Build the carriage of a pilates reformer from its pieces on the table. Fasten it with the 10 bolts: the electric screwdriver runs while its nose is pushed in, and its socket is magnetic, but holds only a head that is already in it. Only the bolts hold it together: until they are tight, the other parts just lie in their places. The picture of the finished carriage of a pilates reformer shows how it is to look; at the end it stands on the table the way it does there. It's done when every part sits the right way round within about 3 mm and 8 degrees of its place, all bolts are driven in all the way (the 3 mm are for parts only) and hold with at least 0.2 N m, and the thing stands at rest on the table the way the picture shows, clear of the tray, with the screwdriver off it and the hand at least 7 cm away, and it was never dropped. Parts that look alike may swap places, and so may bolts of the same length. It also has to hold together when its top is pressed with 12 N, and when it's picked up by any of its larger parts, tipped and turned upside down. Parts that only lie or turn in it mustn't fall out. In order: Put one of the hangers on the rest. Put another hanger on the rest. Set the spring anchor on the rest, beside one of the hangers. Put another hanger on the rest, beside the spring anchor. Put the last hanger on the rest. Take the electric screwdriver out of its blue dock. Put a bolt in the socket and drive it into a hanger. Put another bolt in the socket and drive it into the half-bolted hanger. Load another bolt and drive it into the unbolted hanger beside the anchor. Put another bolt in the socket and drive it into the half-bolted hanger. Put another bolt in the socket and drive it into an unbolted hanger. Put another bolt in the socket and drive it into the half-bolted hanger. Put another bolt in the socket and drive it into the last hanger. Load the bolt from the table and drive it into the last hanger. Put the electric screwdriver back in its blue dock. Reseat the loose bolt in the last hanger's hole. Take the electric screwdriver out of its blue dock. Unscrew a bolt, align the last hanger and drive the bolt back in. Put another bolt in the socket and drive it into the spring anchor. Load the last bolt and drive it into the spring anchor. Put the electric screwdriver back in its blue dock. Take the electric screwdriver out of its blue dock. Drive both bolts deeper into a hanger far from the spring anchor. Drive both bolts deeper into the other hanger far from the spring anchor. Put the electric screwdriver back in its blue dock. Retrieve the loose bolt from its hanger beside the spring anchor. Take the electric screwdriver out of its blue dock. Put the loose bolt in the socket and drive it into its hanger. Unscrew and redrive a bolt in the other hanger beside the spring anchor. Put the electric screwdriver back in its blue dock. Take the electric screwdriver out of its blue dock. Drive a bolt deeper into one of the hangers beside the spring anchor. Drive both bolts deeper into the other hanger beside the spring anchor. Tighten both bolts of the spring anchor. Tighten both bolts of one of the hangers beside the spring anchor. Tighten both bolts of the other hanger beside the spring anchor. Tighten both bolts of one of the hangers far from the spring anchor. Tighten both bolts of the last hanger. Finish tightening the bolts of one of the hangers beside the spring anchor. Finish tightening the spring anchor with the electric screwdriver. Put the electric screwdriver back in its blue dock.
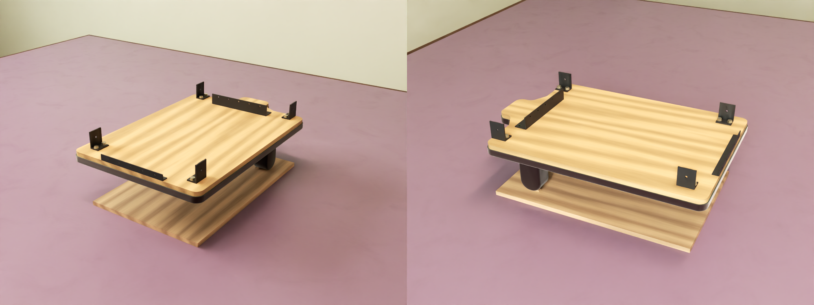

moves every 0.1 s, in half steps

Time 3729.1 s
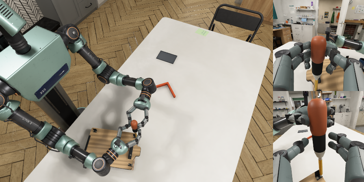C556 R487719339564500577577501436044t500469645i512530647m488530646e380724332 L489707341466502406406500534028t500522644i512478646m488478646e441724435

R496492501500508500500 L500492500500506500500
L498494501500504500500
hold
hold
hold
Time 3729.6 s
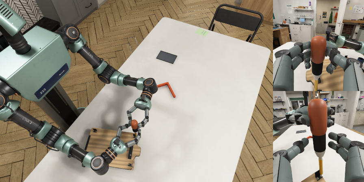C556 R487718339566501575575501434044t500469645i512530647m488530646e379726333 L489706341464502407407500536028t500522644i512478646m488478646e442723434

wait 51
R493498500500500497500 L491498502
R487498502 L486498501
R480500503 L478500501
R477502502 L477502502
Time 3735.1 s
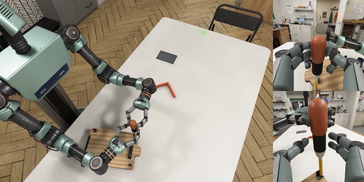C556 R485719339566500575575500434044t500469645i512530647m488530646e377727334 L487706341464502407407500536028t500522644i512478646m488478646e441724434

R484502502500500497500 L482502503
L494500502
R498500501 L498500501
R498504501 L500502503
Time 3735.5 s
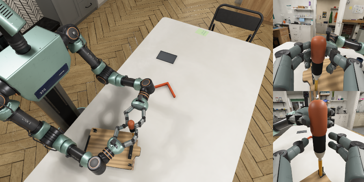C556 R483719339566499575575500434044t500469645i512530647m488530646e375728334 L485707342464502407407500536028t500522644i512478646m488478646e439725434

R498504501 L497504502
R498504501t500503500i500497500m500497500 L497504502
R497502500t500505500i500495500m500495500
R497502500i500495500 L498500501
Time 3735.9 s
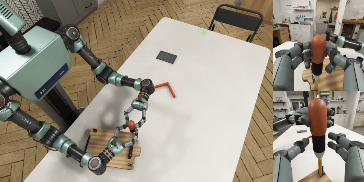C556 R483721339566499575575500434039t500471645i512528647m488528646e375728334 L485709342464502407407500536028t500522644i512478646m488478646e439725435

Rt500504500i500495500m500496500 L498500501
Rt500504500i500495500m500496500
Rt500504500i500495500m500496500
Rt500504500i500495500m500496500
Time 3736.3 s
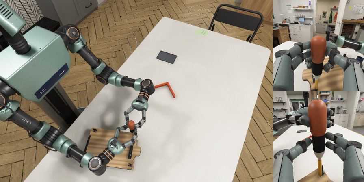C556 R483721339566499575575500434029t500476645i512522647m488523646e375728334 L485709342464502407407500536028t500522644i512478646m488478646e439725435

Rt500504500i500499500m500496500
Rt500499500m500499500
Rt500511497i500490497m500492498
Rt500523490i500480493m500483494
